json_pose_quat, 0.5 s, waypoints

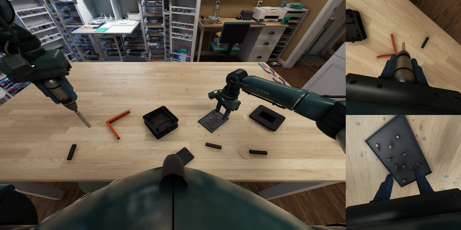R 536 -250 803, 0 0 -100, 93 36 0, 48. L 388 321 1039, 0 0 -100, -35 94 0, 33. Base. Head 0 48. Camera 108 0 1272, 67 0 -74, 0 -100 0
{"right": {"position": [0.536, -0.250, 0.803], "rotation": [0.001, -0.567, -0.823, -0.001], "gripper": 0.048}, "left": {"position": [0.388, 0.321, 1.039], "rotation": [0.002, -0.179, 0.984, 0.000], "gripper": 0.033}, "base": [0.000, 0.000, 0.000], "head": [0.002, 0.839]}

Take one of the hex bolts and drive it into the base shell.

{"right": {"gripper": 0.009}, "left": {"position": [0.388, 0.321, 1.040], "gripper": 0.000}, "head": [0.003, 0.839]}
